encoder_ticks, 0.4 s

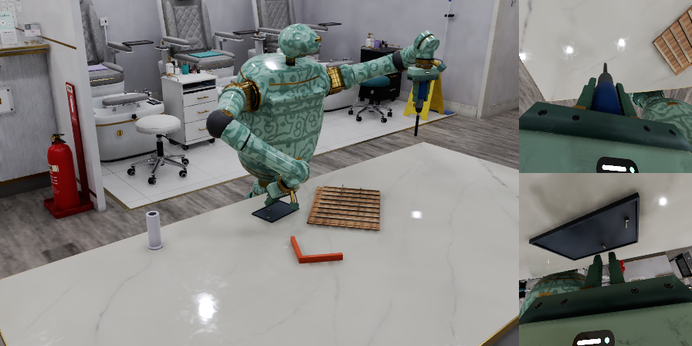R joints 105 50 -123 100 -98 106 8, 357 -293 39, -66 0 -75, 0 -100 0, 13. L joints 130 64 -92 101 164 -143 77, 465 359 333, 0 0 -100, -33 -94 0, 34. Torso joints 238. Base. Camera 1645 -1312 816, -74 56 -38, 60 80 0
3237,2614,646,3187,938,3260,2136,13,3532,2774,1007,3193,3908,420,2919,34,238,0,0,2048

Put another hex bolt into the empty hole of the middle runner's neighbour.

3221,2579,631,3187,906,3246,2107,13,3534,2774,1006,3193,3911,418,2921,0,238,0,0,2048
